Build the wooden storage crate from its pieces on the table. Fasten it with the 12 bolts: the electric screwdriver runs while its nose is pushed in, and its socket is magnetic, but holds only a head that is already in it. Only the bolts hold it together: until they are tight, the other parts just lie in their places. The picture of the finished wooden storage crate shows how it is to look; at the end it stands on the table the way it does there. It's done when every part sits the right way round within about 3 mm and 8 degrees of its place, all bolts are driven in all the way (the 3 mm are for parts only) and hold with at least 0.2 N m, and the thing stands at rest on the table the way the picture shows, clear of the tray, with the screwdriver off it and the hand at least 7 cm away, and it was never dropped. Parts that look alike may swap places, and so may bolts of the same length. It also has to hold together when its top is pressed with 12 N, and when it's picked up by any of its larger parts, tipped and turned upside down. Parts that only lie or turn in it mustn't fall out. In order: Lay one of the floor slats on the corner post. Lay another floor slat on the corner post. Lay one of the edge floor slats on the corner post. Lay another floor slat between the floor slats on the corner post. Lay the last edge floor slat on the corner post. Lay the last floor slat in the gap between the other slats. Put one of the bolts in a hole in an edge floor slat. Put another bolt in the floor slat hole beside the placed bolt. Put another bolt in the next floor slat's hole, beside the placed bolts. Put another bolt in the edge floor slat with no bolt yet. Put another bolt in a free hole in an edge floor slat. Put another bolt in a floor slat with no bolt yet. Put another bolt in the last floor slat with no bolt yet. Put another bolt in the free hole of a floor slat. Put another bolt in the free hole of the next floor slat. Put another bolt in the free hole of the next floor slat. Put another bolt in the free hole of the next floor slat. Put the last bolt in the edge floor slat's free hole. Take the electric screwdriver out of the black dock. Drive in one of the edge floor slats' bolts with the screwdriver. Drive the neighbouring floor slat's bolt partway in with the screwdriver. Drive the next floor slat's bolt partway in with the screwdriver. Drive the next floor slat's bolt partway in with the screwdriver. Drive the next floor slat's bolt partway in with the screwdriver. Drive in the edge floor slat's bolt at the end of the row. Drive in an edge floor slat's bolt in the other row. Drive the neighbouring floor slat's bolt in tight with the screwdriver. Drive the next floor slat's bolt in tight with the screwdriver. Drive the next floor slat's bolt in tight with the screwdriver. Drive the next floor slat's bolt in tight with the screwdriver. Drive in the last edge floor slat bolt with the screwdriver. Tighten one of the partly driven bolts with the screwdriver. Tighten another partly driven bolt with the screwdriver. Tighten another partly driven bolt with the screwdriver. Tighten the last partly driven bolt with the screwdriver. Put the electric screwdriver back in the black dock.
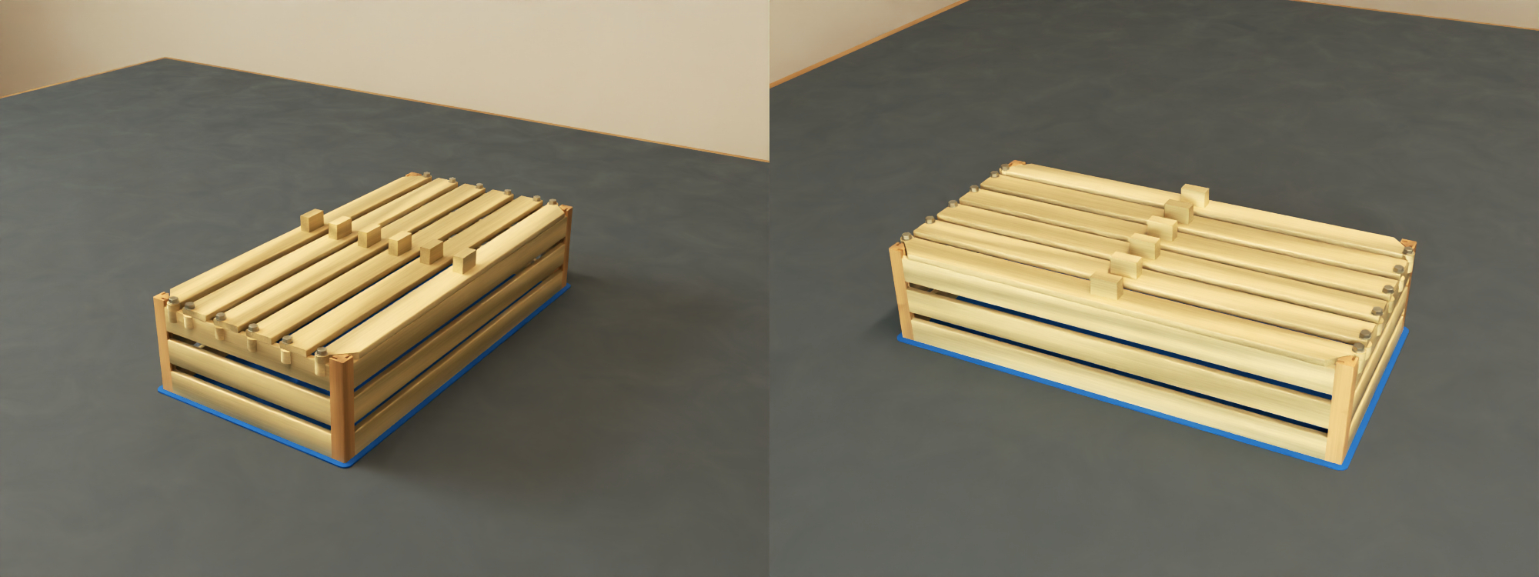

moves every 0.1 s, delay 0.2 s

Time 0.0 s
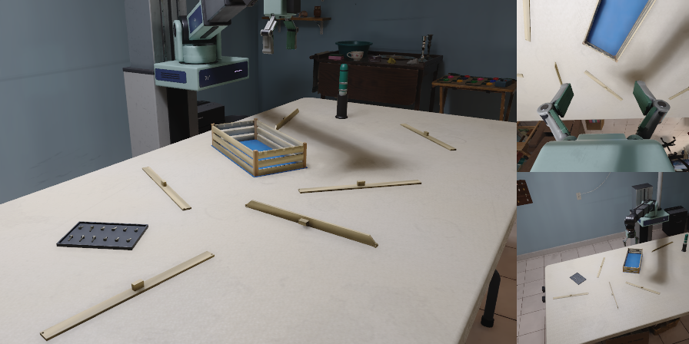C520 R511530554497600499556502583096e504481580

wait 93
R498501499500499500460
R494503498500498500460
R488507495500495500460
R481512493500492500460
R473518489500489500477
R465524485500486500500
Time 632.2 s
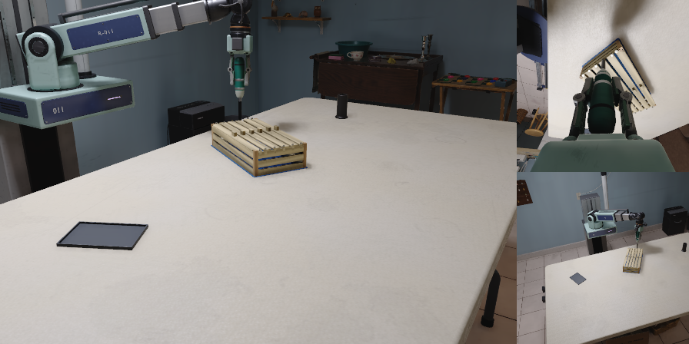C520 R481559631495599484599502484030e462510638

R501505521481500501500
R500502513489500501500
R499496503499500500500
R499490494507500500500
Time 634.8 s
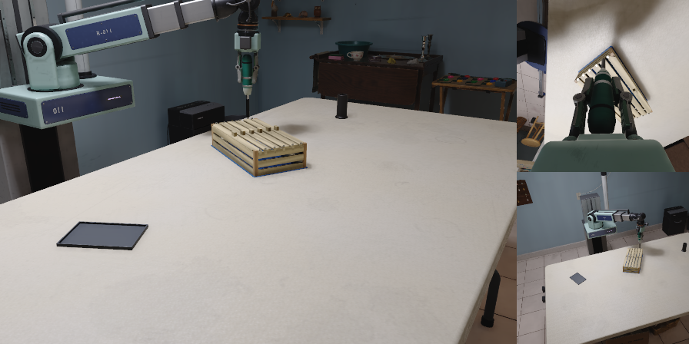C520 R487557628496600502599504484030e467507627

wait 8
R499501499
R499503498
R499505498
R500506500
R500507500
R500507500
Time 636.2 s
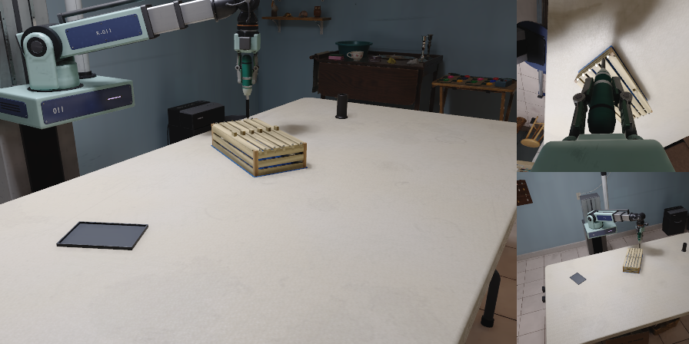C520 R487558627496600503599504484030e467507626

R500507500
R500506501
hold
hold
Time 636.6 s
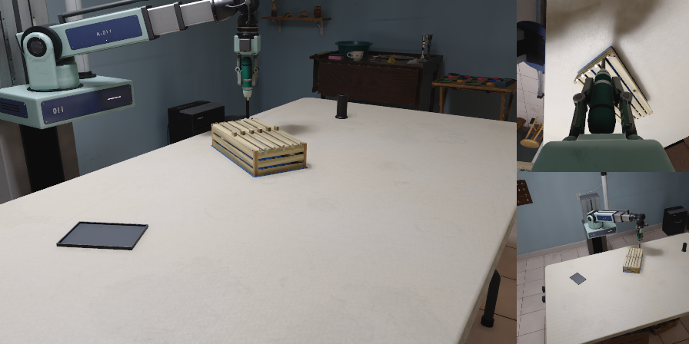C520 R487559627496600502599504484030e467508627

R500505500
hold
hold
hold
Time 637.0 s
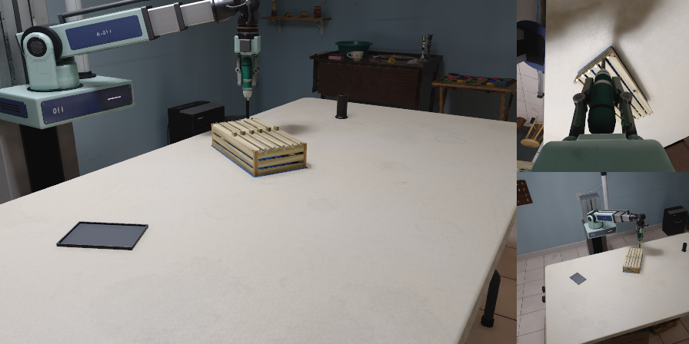C520 R487559627496600502599504484030e467509627

hold
hold
hold
hold
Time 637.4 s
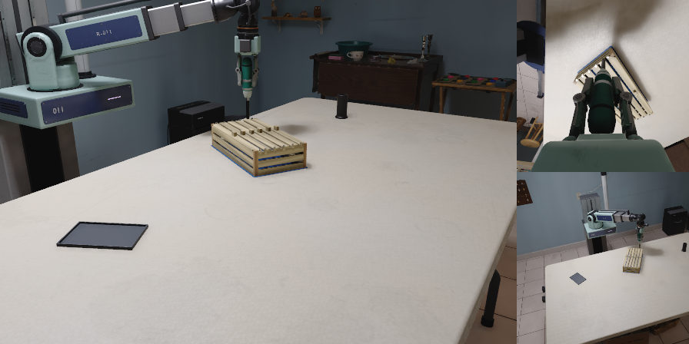C520 R487559627496600502599504484030e467509627

hold
hold
hold
hold
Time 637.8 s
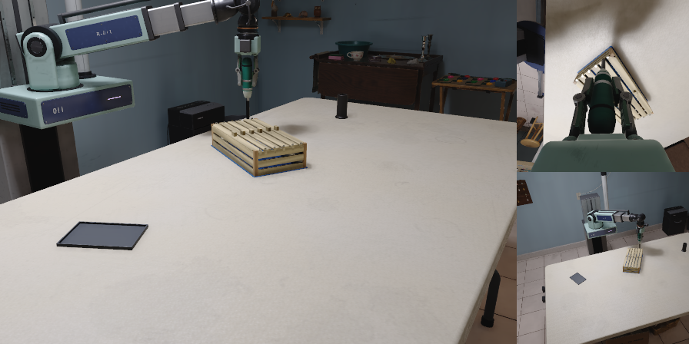C520 R487559627496600502599504484030e467509627

hold
hold
hold
hold
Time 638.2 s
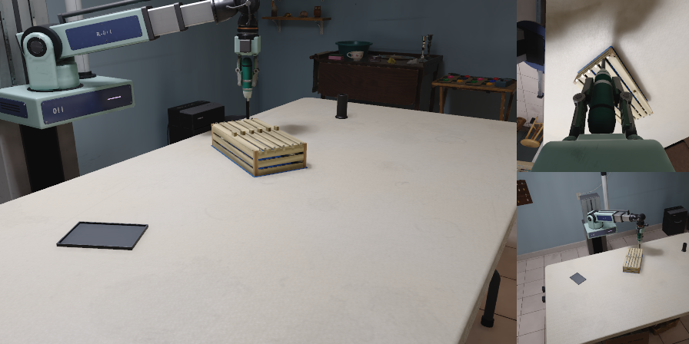C520 R487559627496600502599504484030e467509627

hold
hold
hold
hold
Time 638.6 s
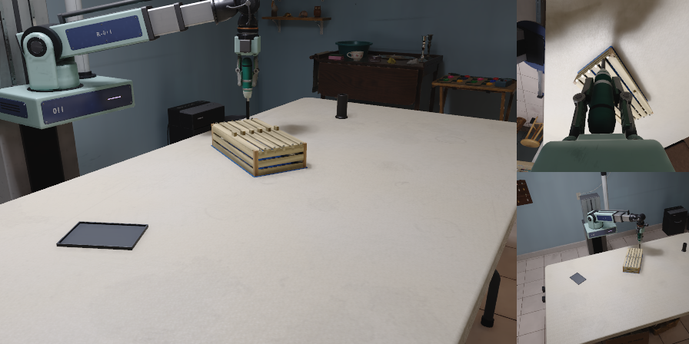C520 R487559627496600502599504484030e467509627

hold
hold
hold
hold
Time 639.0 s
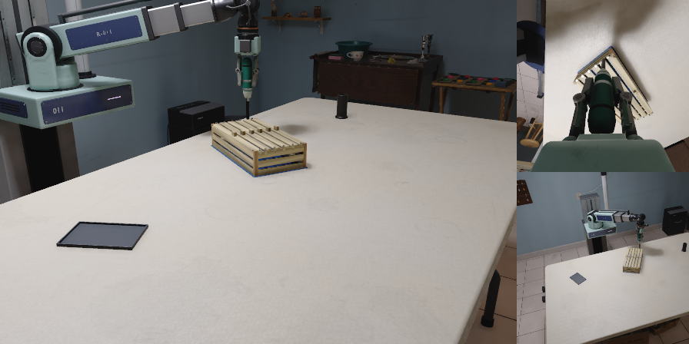C520 R487559627496600502599504484030e467509627

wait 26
R500503504497500501500
R501501512489500501500
R502500520482500501500
R502501524478500502500
R502504525477500502500
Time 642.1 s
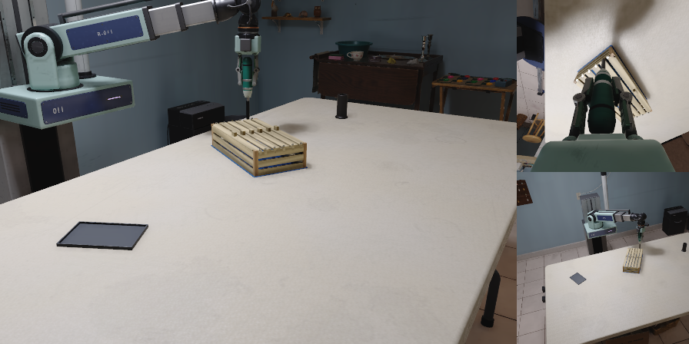C520 R487559631495600491599503484030e468509635

R502506525477500502500
R501506521480500501500
R500502514487500500500
R500497504497500500500
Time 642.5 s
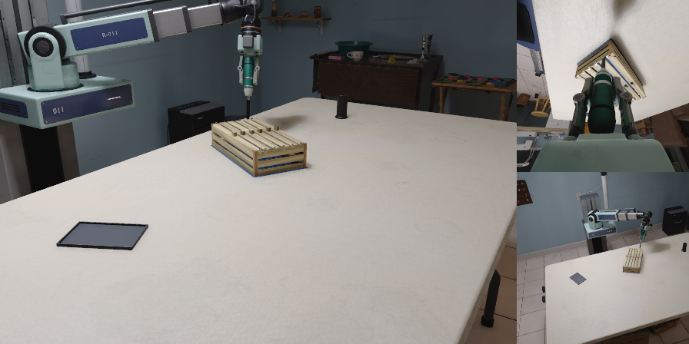C520 R488560640493593464599501483030e470513655

R499491496505500500500
R501484493509500499500
R505477498508500499500
R513473507505500500500
